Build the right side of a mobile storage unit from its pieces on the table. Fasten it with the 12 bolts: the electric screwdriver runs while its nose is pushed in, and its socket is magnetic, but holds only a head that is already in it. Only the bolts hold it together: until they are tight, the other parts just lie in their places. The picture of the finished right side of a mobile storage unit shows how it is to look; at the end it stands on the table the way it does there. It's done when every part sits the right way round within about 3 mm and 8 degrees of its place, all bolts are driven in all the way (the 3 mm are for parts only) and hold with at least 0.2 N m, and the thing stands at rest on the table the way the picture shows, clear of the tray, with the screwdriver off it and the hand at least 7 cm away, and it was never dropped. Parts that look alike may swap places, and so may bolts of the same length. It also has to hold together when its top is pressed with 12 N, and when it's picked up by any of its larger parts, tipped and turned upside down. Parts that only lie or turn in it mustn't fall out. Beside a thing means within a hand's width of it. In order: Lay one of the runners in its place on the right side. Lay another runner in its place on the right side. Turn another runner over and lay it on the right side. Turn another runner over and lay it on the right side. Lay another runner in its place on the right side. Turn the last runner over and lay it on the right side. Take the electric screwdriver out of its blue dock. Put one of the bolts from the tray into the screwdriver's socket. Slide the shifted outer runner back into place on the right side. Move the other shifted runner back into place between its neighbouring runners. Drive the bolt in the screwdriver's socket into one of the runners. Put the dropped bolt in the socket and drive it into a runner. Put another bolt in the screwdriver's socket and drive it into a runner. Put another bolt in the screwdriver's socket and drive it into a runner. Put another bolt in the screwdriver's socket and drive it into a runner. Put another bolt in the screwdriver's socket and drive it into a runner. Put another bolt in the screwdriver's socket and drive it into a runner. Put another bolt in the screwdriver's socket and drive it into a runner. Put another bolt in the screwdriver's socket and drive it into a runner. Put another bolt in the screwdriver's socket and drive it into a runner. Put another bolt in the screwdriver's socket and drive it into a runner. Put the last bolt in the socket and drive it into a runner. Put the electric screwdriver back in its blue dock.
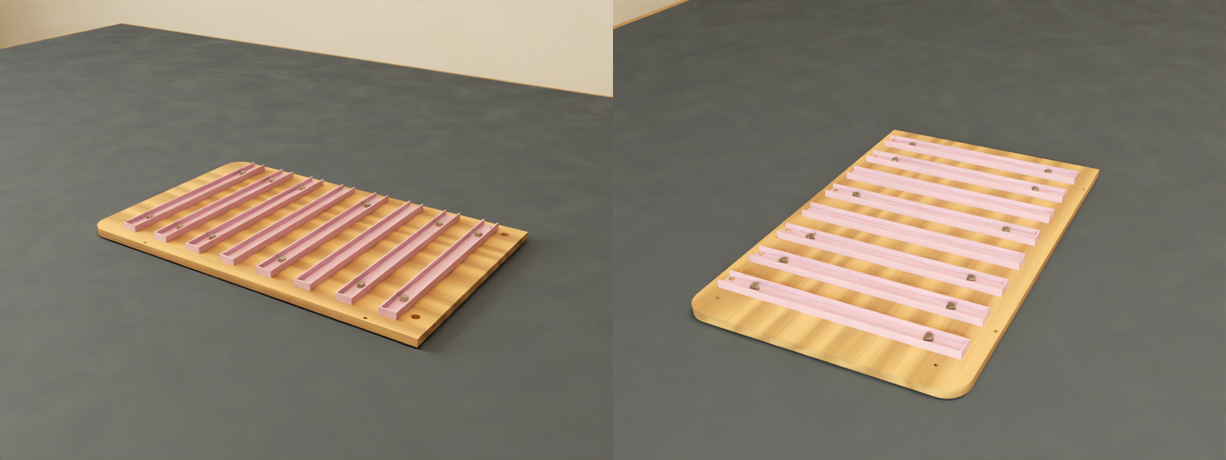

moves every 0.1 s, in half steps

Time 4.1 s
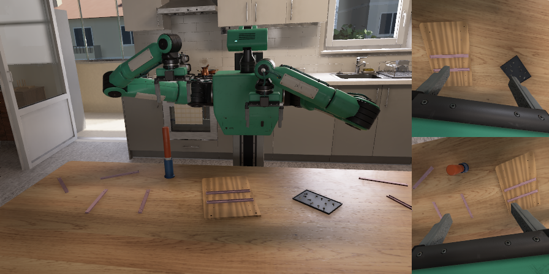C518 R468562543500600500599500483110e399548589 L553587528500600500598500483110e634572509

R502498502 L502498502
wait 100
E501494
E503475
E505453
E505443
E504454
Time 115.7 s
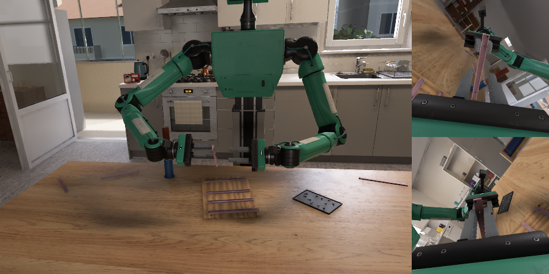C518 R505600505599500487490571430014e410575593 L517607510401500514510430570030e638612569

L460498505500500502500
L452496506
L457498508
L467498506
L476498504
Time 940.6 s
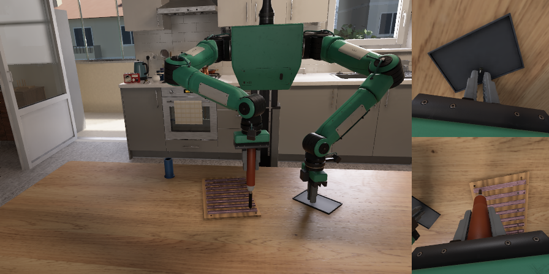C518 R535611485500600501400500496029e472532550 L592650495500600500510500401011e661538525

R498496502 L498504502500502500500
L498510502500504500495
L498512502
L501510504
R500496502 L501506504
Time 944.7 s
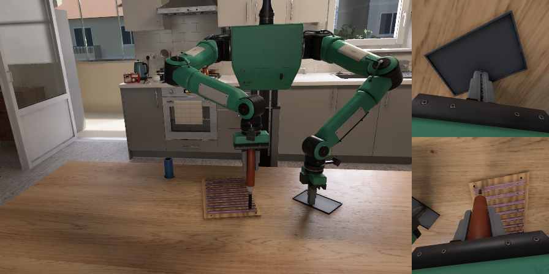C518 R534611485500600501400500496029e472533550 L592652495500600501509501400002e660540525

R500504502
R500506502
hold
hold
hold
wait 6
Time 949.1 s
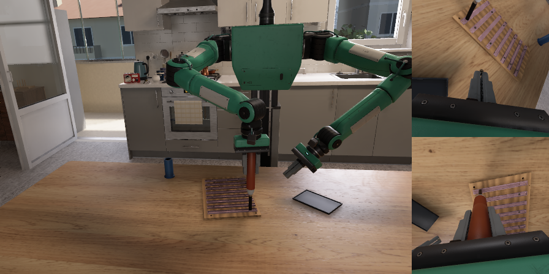C518 R535614484499600501400499496029e474535550 L571633514423563491460463584002e686543537

L479500510470520515500
L477496508469522518500
L473498509461522521500
R498506502 L467498506454522526500
L450498505459518532500
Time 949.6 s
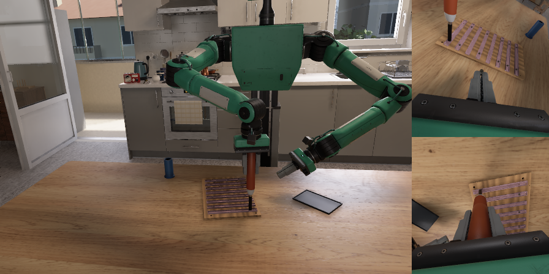C518 R535614484499600501400499496029e473535550 L564633515412546490482488598002e691573557

L438500503468510540500
L439500501480504536500
L455502500490500522500
L469500499496500511500
hold
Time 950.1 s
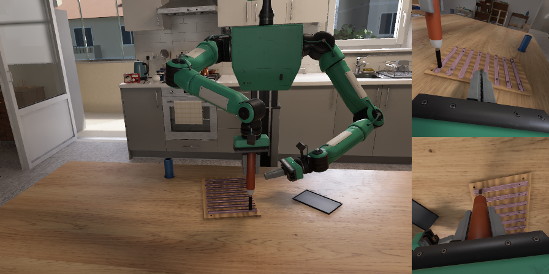C518 R535615484500600501400500495029e473535550 L552634515403521488488500599002e678597575

L496498503500500500500
hold
hold
hold
hold
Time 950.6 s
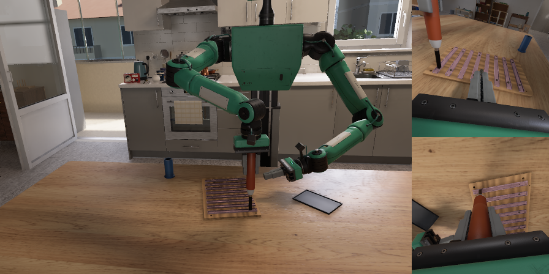C518 R535615484500600501400500496029e474535550 L552634515403521488488500599002e678597575

hold
hold
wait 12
R494500501499500494500
R486494500498500488500
R474494503499502480500
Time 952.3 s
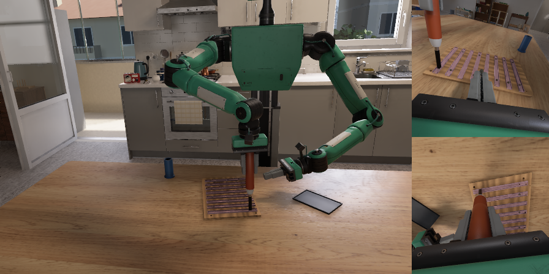C518 R533614484503600501400503496029e471535551 L552634515403521488488500599002e678597575

R464498502499502472500
R458502501500500465500
R456504504500500464500 L498498502
R458506503500500465500
R464506502501500469500
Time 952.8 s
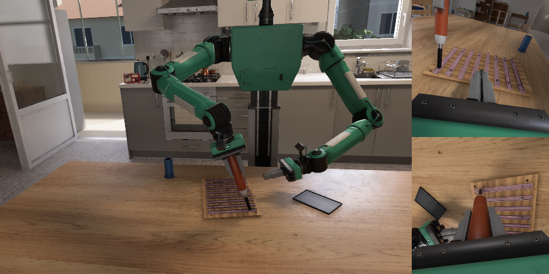C518 R522616484533594501406533497029e456543561 L552634515403521488488500599002e678597575

R474504501500500478500
R480502501499500484500
R488492500501500492500
R494480501
R503456504499500508500
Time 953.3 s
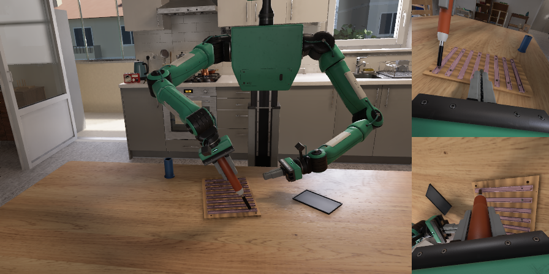C518 R518615484544590502411545497029e453546565 L552634515403521488488500599002e678597575

R512440510499500518500
R530428521499500527500
R548428532499500531500
R562436542500500533500
R571442544500500535500
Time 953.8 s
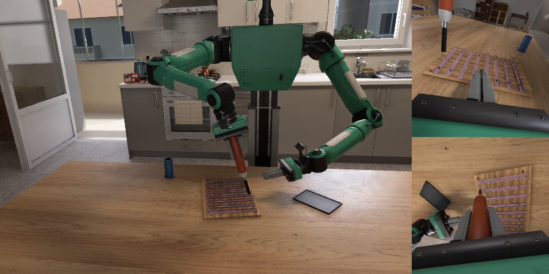C518 R527599490522597501403522497029e455532560 L552634515403521488488500599002e678597575

R575450548500498533500
R578452553499498529500
R572454564500500520500e546458472
R562456574
R550474578500500502500
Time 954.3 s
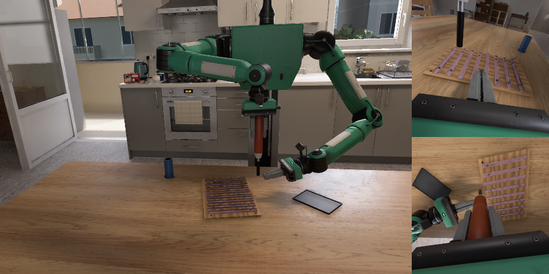C518 R545587505500600500400500497029e466520552 L552634515403521488488500599002e677597576

R540496576
R528510556502500500500
R516514536
R505510519
hold
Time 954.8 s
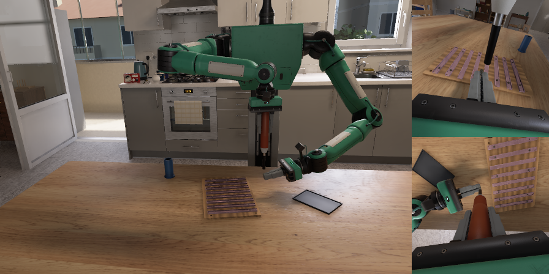C518 R552589517500600501400500497029e466521552 L552634515403521488488500599002e677597576

R498498502
hold
hold
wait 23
R500502498
R501508494
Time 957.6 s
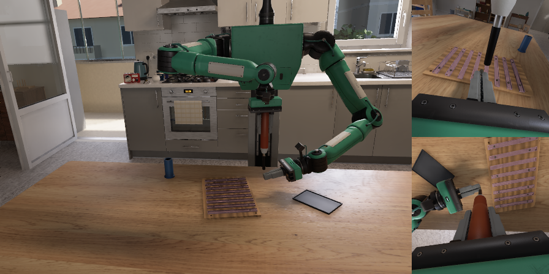C518 R552590517501600501400501497029e467522552 L552634515403521488488500599002e677597576

R501512494
R500510498
R498506502
L500496502
hold
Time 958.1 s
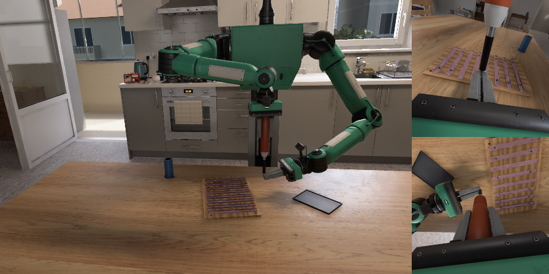C518 R552593516500600501400500497029e467523552 L552634515403521488488500599002e677597576

hold
hold
hold
hold
hold
hold
hold
hold
hold
hold
hold
hold
hold
hold
hold
R500496502
hold
R500496502
R500496502
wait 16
R500498502
R500502502
